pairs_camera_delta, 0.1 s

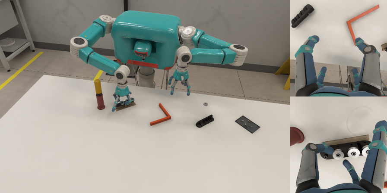R -139 38 1274, -7 78 62, 88 33 -33, 35, tips 0 -24 111, 96 0 109, 0 24 111, -96 0 108. L 192 -47 1189, -2 76 65, -72 44 -54, 106, tips 0 60 125, 67 0 123, 0 -59 125, -67 0 123. Base. Camera 1649, 2 -77 -64

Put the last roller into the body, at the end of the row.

R: grip=+1 thumb thumb_x=+0 thumb_y=+1 thumb_z=+0 index index_x=-1 index_y=+0 index_z=+0 middle middle_x=+0 middle_y=+0 middle_z=+0 ring ring_x=+1 ring_y=+0 ring_z=+1 | L: grip=+20 thumb thumb_x=+0 thumb_y=+12 thumb_z=-2 index index_x=+28 index_y=+0 index_z=-13 middle middle_x=+0 middle_y=-13 middle_z=-2 ring ring_x=-27 ring_y=+0 ring_z=-12 | base forward=+0 left=+0 turn_left=+0.0
